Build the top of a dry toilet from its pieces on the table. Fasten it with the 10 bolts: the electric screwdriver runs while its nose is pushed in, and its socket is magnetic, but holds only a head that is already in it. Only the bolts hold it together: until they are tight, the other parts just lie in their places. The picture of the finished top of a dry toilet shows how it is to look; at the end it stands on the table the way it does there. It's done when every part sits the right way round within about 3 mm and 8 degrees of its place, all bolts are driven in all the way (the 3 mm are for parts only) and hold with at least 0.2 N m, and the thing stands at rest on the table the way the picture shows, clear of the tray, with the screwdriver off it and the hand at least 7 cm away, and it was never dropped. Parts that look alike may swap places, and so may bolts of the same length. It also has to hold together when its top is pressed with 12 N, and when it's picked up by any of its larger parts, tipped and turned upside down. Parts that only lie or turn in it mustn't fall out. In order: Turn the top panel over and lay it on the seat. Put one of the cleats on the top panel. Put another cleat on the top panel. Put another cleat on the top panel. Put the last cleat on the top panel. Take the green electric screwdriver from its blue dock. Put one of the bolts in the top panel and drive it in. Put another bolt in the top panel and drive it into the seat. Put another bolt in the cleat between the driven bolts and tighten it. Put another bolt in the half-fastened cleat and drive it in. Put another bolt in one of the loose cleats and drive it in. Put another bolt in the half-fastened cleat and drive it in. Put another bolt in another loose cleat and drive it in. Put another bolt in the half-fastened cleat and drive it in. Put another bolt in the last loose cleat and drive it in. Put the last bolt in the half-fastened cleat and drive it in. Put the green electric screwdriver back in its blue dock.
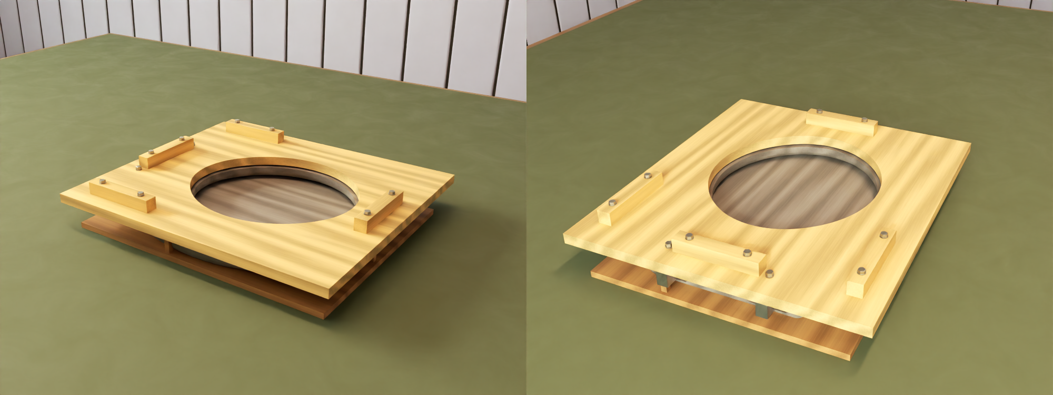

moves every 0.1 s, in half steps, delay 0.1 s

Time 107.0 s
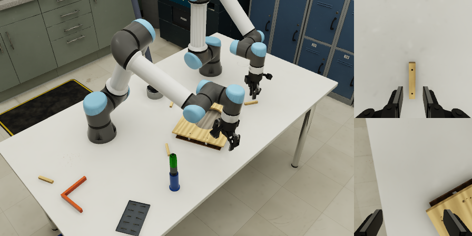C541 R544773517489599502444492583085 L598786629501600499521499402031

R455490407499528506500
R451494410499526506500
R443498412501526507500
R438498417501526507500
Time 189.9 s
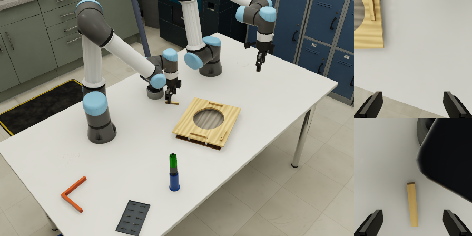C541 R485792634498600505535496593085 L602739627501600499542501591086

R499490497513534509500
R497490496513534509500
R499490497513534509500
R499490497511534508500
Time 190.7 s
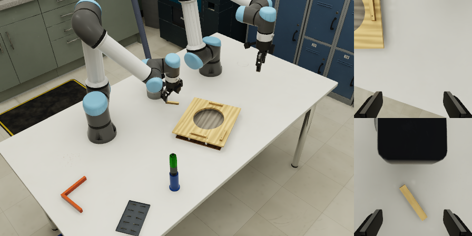C541 R485787632493596527577488562085 L602739627501600499542501591086

R497490496511534508500
R499490497512532507500
R499490497514534508500
R498490495513534509500
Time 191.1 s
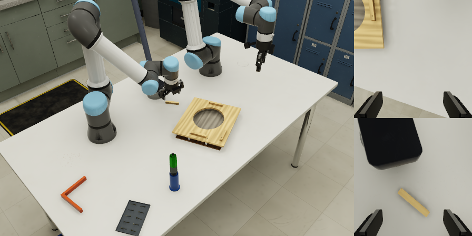C541 R484785632496593538591488539085 L602739627501600499542501591086

R499490493513532509500
R500490496514534508500
R499490497512534507500
R499488497511532508500
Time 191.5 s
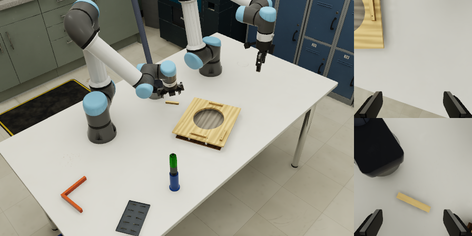C541 R484783631501589546598490516085 L602739627501600499542501591086

R500488496513532509500
R500490496514534508500
R500494496512532507500
R499504497510526507500
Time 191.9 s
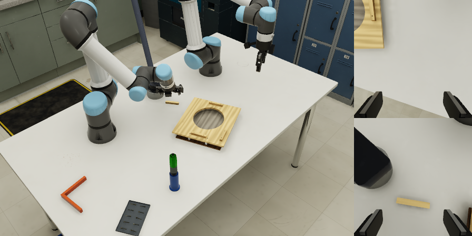C541 R484781630508584553599496491085 L602739627501600499542501591086

R501520503507518504500
R501534507504510502500
R501536510502504501500
R501528507
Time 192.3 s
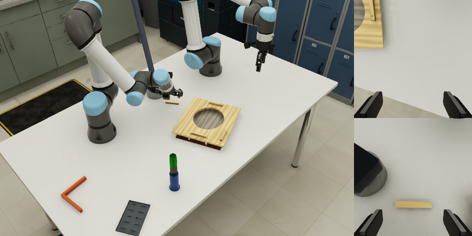C541 R484787631512582556598500479085 L602739627501600499542501591086

R501514503
hold
hold
hold
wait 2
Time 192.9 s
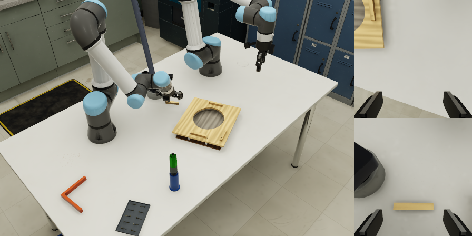C541 R484788631512582556598500479085 L602739627501600499542501591086

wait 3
R501506503
R503514504
R502524505
R502532505
R501536507
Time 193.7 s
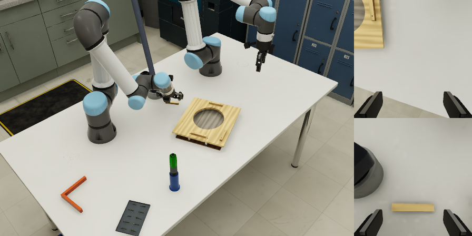C541 R485792632512582556598500479085 L602739627501600499542501591086

R501534507
R500526504501502498500
R498516504
R497508501
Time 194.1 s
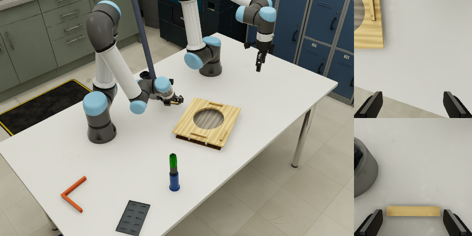C541 R485799633512582556598500478085 L602739627501600499542501591086

hold
hold
hold
R502500501500500500480
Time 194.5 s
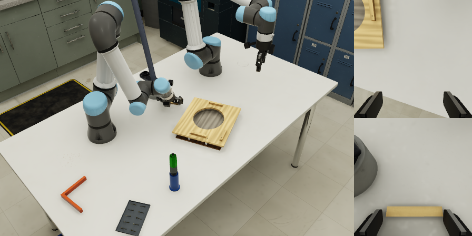C541 R485799633513582556598500478085 L602739627501600499542501591086

hold
hold
hold
R500500500
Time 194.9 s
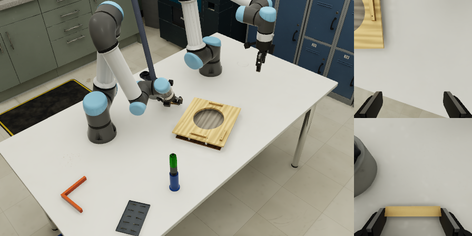C541 R485799633513582556598500478077 L602739627501600499542501591086

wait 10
R500488500
R501474498
R502458496499500502500
R502444496498502504500
R503444490495506509500
